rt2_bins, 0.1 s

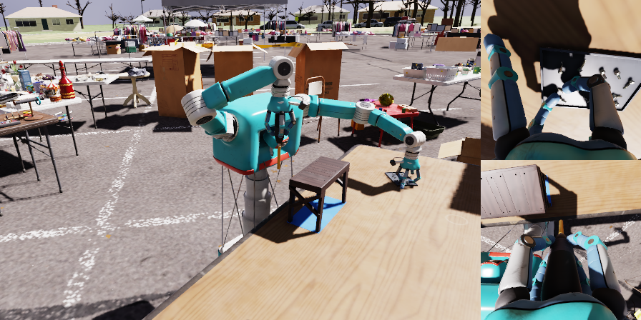R 385 -301 379, 0 0 -100, -66 -75 0, 28, tips 0 -20 122, 20 0 123, 0 20 123, -20 0 122. L 593 405 8, 0 0 -100, -99 -12 0, 11, tips 0 12 111, 92 0 112, 0 -12 111, -96 0 108. Base. Camera 1070 -1144 722, -67 64 -38, 70 71 -2

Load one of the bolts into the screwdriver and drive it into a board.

0 128 128 128 128 128 128 228 128 128 128 128 128 129 128 128 128 128 128 129 128 128 126 128 128 128 233 128 128 128 128 128 128 128 128 128 128 128 128 128 128 128
